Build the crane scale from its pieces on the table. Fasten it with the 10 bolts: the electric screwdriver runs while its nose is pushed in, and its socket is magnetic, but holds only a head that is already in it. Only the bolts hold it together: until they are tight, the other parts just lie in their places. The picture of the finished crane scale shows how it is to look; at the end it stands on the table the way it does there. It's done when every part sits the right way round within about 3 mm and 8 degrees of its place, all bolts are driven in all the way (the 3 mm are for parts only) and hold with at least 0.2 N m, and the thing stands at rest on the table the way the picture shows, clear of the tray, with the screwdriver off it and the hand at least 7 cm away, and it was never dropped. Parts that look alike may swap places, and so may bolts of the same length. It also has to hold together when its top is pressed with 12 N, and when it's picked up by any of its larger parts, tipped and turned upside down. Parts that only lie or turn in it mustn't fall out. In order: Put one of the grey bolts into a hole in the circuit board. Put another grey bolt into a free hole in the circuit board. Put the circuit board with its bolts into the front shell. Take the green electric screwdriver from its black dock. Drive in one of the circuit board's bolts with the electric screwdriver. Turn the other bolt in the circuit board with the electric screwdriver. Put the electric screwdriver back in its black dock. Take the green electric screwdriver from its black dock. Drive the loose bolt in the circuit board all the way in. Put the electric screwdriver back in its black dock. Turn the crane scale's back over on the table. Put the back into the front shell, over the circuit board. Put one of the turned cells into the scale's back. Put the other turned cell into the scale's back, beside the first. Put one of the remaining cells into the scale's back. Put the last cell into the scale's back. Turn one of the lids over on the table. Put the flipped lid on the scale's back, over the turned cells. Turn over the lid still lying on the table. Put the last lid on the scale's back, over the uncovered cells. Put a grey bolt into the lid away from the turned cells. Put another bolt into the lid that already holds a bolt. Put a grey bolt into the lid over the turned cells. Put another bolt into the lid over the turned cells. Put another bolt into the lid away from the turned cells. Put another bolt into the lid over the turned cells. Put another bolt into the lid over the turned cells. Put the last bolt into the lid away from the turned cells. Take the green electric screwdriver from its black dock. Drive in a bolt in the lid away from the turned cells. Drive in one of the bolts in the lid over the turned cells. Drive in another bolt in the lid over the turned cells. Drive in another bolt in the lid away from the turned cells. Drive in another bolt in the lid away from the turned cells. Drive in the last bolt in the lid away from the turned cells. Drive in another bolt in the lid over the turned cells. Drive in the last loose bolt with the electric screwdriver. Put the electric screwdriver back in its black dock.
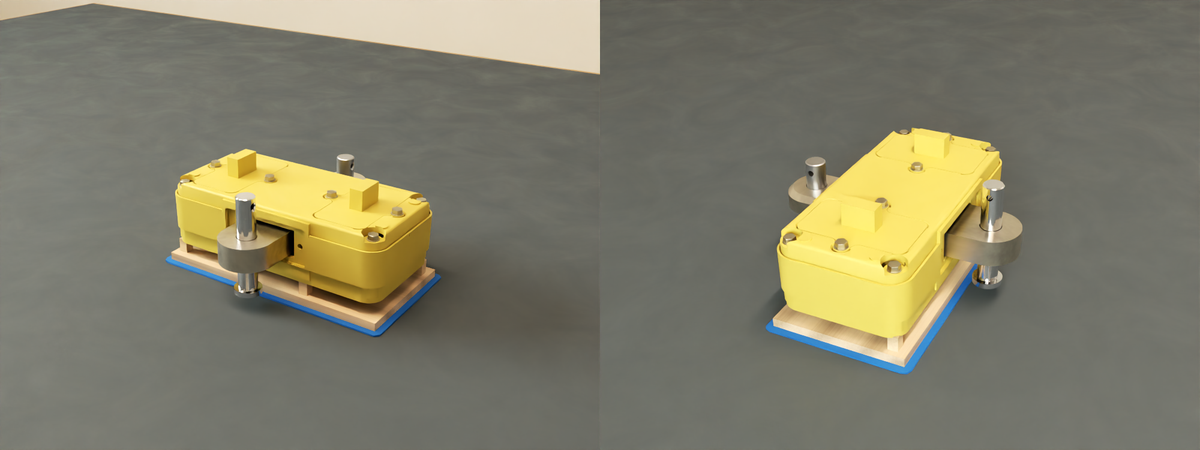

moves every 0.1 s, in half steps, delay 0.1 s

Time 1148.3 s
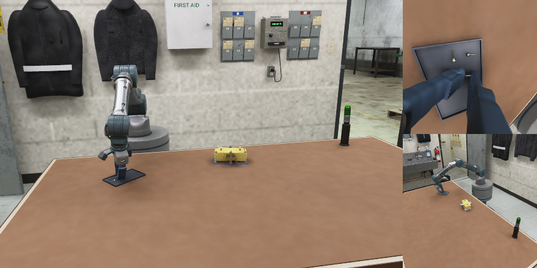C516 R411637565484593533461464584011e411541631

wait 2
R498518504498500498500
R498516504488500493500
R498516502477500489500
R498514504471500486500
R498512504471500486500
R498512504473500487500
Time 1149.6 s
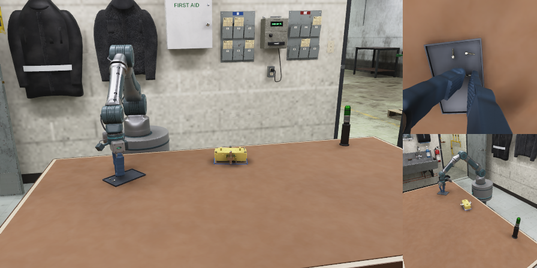C516 R411637565504599491458510590010e405519647

R498512504486500493495
R498512504498500498495
hold
R500514504502500500494
hold
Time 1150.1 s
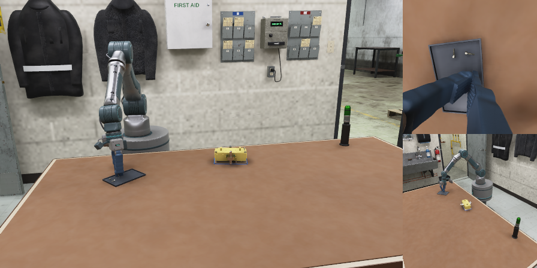C516 R411637565509598482458520589000e403515652

R500512504500500500500
R500508504494500498500
R500504504490500495500
R500502504492500496500
hold
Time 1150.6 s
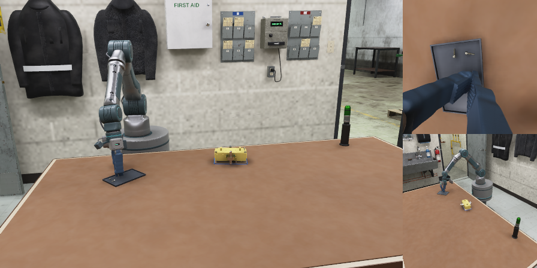C516 R411637565511597477459526587000e402514653

hold
hold
hold
hold
R500500502
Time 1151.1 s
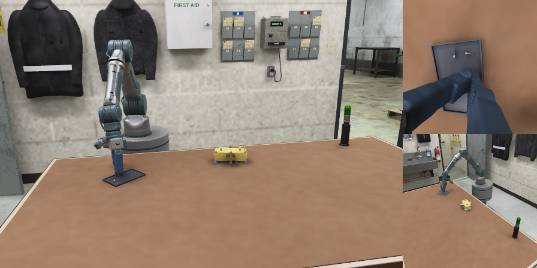C516 R411636565511597477459526587000e402513653

R500498502
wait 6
R500502502
hold
R500500502
R500498504500500502500
R498498504502500502500
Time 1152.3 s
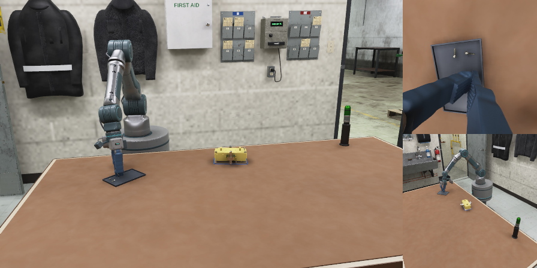C516 R411636565511597477459526587000e402513653

R498496504
R498496502504500500500
hold
R498496502502500502500
R498496504
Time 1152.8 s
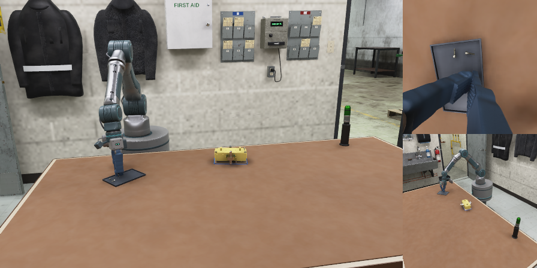C516 R411636565510597479458523588000e402514653

R498494506
R498494508502500500500
R498490506504500500500
R498488504506500502500
R498486504510500505514
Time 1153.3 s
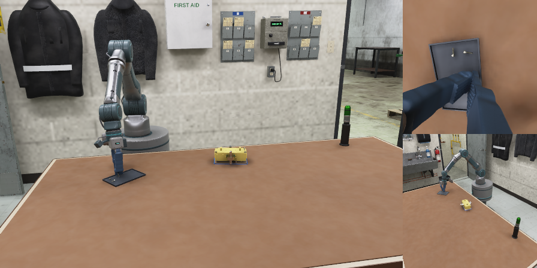C516 R411635566509598482458520588000e402513653

R500482502516500509509
R500478500519500511500
R494484500519502513500
R486490499517506519500
R482494497520512533507
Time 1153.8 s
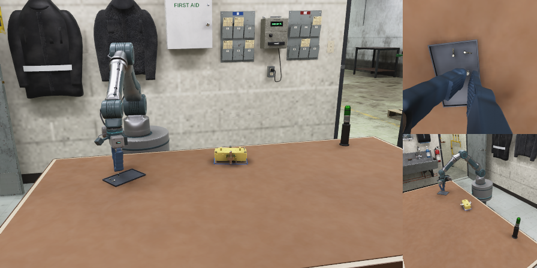C516 R410631565499600496458503591008e405516650

R478490497525516551500
R480490497525520567500
R484488501516522577500
R490488505500522582500
R492488506488520583500
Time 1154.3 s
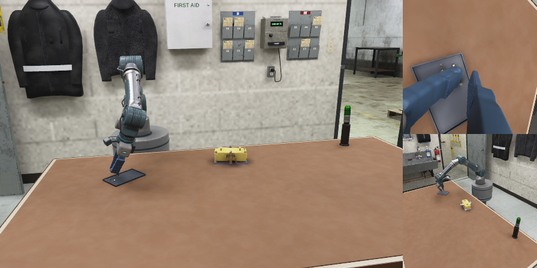C516 R405629565450585518482470594015e417531638

R496492506476514583500
R500496506468510580500
R502498508466504570500
R502500506469502555500
R500502506480500535500
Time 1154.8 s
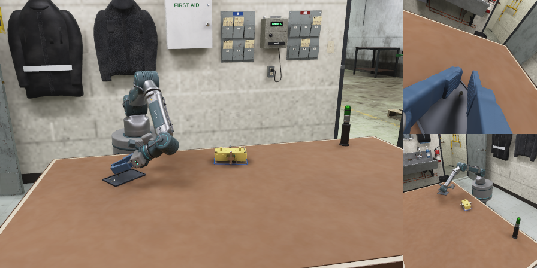C516 R405627566408539510508492599015e434548633

R500504506491500518500
R498502506
hold
R498498502500498500500
hold
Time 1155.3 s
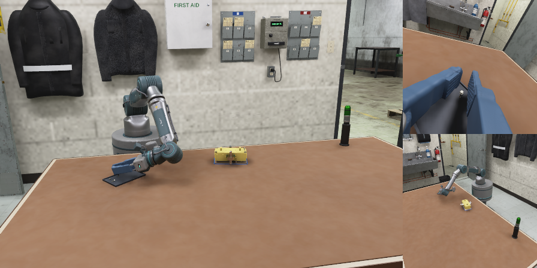C516 R405628566404529508508499600015e437553632

hold
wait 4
R500498502500502500496
R500502500
R500506500
R500508500498498500506
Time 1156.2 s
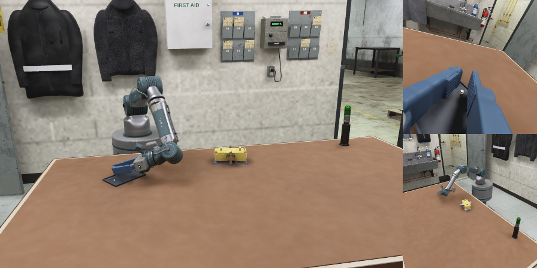C516 R405629566404528508508499600015e437554631

R500508500
R500506500500500500500
R500504502
R500502502
hold
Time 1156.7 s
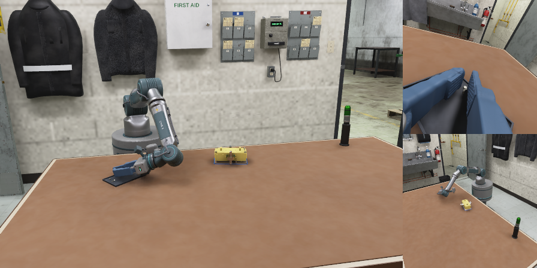C516 R405631566404528508508499600011e438556631

hold
R498496502498500500503
R498496502498500500503
R498498502500500500503
R500498502500500500485
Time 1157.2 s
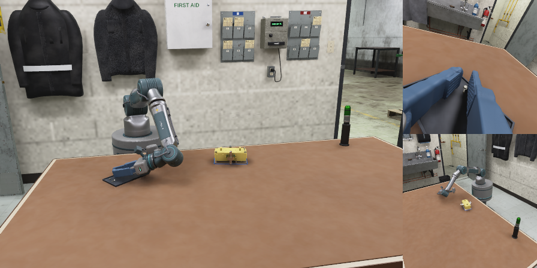C516 R405631565404528508508500600014e438556631

hold
hold
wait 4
R498494502
R498490502
R500482502
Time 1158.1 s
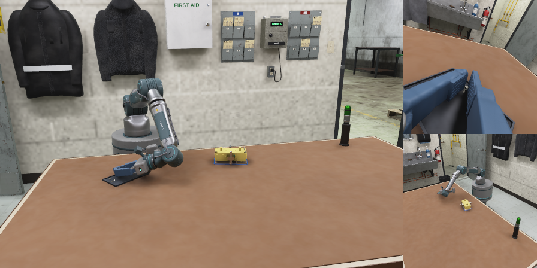C516 R405631565404528508508500600006e438556631

R500474502
R498474504
R496476504
hold
R498492502
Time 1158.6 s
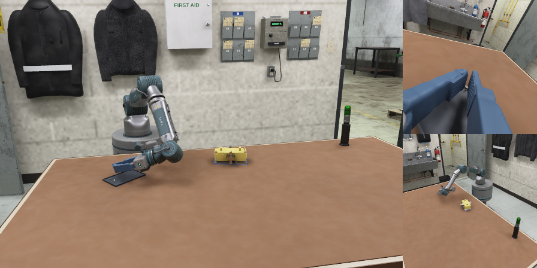C516 R405627565404528508508500600006e437553632

hold
hold
hold
hold
R500498502
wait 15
R502496506500502498500
R509496518500508492500
R518496537501516482500
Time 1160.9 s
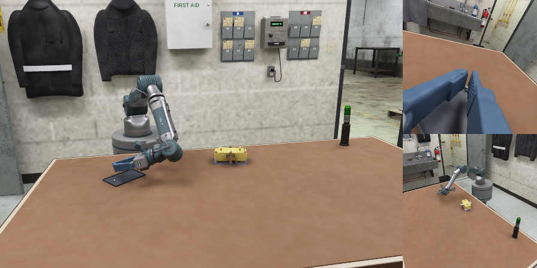C516 R405626566405529508509500600006e437553632

R533498560502528468500
R546496578500540458500
R557494593500552452500
R565492597503558450500
R573490594505564450500
